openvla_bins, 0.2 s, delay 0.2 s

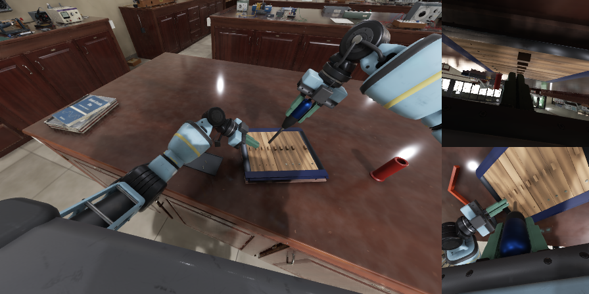R 239 -102 472, -34 59 74, 88 48 2, 35. L 142 -11 605, 82 44 38, 11 -76 64, 2. Base. Head 12 50. Camera 522, 0 -65 -76

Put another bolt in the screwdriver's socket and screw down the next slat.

126 130 131 128 128 128 58 128 128 128 128 128 128 8 128 128 128 128 128
